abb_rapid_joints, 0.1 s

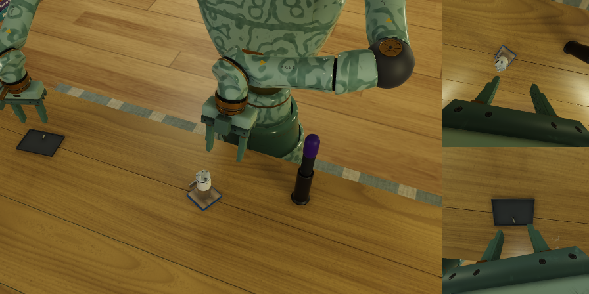R joints 80 63 -111 65 -99 66 -36, 452 -532 83, 0 0 -100, 33 -95 0, 50. L joints 84 21 -96 101 94 -94 -70, 456 40 190, 21 -3 -98, 5 100 -2, 64. Torso joints 383. Base. Camera 1075 285 989, -60 -25 -76, -37 93 -1
T_ROB_R: MoveAbsJ [79.6,62.6,-110.7,64.7,-98.7,65.6,-36.3], vmax, fine, tool0;
T_ROB_R: g_MoveTo 49.8;
T_ROB_L: MoveAbsJ [83.6,20.6,-96.5,101.5,93.9,-94.2,-69.9], vmax, fine, tool0;
T_ROB_L: g_MoveTo 64.3;
Set_torso [382.9];
Set_base [0.0,0.0,0.0];

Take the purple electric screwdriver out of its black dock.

T_ROB_R: MoveAbsJ [79.7,62.7,-110.7,64.8,-98.8,65.6,-36.2], vmax, fine, tool0;
T_ROB_L: MoveAbsJ [88.0,27.0,-96.3,107.6,101.5,-97.1,-63.7], vmax, fine, tool0;
